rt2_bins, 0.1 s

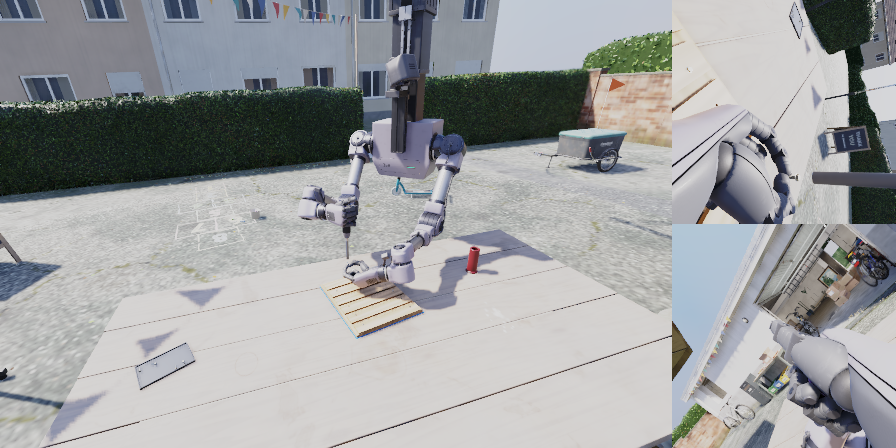R 529 48 336, -67 74 4, 74 66 7, 0, tips 65 95 80, 21 35 64, 5 32 59, -11 29 55, -27 39 68. L 573 -3 104, -32 -94 10, -79 33 52, 0, tips 15 -42 108, 21 -52 110, 5 -44 67, -12 -41 60, -27 -39 54. Base. Camera 1429 536 734, -76 -51 -41, -54 84 -5

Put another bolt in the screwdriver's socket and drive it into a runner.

0 128 128 128 128 128 128 255 128 128 128 128 128 128 128 128 128 128 128 128 128 128 128 128 128 129 128 127 128 255 128 128 128 128 128 128 128 128 128 128 128 128 128 128 128 128 128 128
